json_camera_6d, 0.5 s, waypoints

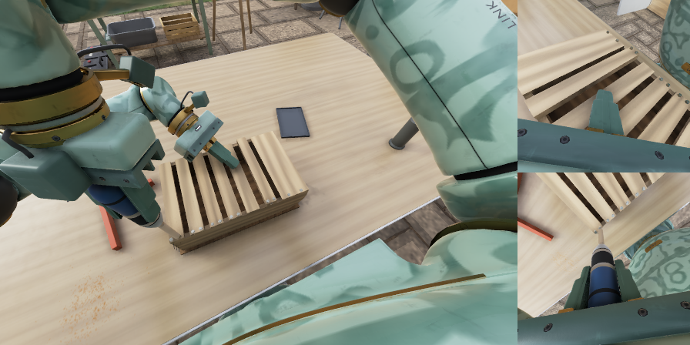R -154 45 233, -2 70 71, 100 8 -5, 32. L -63 -23 449, 74 61 28, -44 75 -49, 0. Base. Head -24 57. Camera 460, 0 -55 -84
{"right": {"position": [-0.154, 0.045, 0.233], "rotation": [0.096, -0.707, 0.701, 0.995, 0.081, -0.054], "gripper": 0.032}, "left": {"position": [-0.063, -0.023, 0.449], "rotation": [0.511, -0.241, -0.825, -0.441, 0.751, -0.492], "gripper": 0.000}, "base": [0.000, 0.000, 0.000], "head": [-0.418, 0.993]}

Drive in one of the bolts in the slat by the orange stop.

{"right": {"position": [-0.157, 0.045, 0.232], "rotation": [0.104, -0.700, 0.706, 0.994, 0.088, -0.059], "gripper": 0.022}, "left": {"position": [-0.063, -0.021, 0.453], "rotation": [0.520, -0.237, -0.821, -0.439, 0.750, -0.495], "gripper": 0.000}, "base": [0.000, 0.001, 0.000], "head": [-0.417, 0.993]}
